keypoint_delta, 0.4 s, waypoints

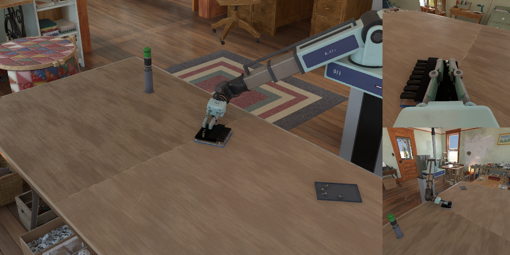R 62 983 1715, -35 22 -91, -94 -11 34, 13. Base. Camera 1040, 0 50 86, 100 1 0

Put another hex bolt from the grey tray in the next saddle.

R563451408555564519553552496
